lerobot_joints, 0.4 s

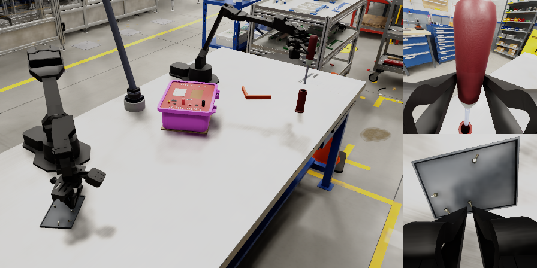R joints -33 7 120 0 52 -58, 345 -655 33, 2 -1 -100, -42 91 -1, 8. L joints -15 22 75 76 56 93, 657 459 295, 72 -64 -26, -66 -75 2, 35. Camera 1162 -1195 852, -47 72 -52, 83 56 3
{"right_j1.pos": -33.0, "right_j2.pos": 7.3, "right_j3.pos": 120.0, "right_j4.pos": 0.0, "right_j5.pos": 51.8, "right_j6.pos": -58.0, "right_grip.pos": 12, "left_j1.pos": -14.9, "left_j2.pos": 22.0, "left_j3.pos": 74.8, "left_j4.pos": 76.3, "left_j5.pos": 56.1, "left_j6.pos": 93.1, "left_grip.pos": 53}

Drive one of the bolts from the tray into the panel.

{"right_j1.pos": -33.0, "right_j2.pos": 7.1, "right_j3.pos": 119.8, "right_j4.pos": -0.1, "right_j5.pos": 51.5, "right_j6.pos": -56.8, "right_grip.pos": 12, "left_j1.pos": -14.9, "left_j2.pos": 22.0, "left_j3.pos": 74.8, "left_j4.pos": 76.3, "left_j5.pos": 56.1, "left_j6.pos": 93.1, "left_grip.pos": 38}
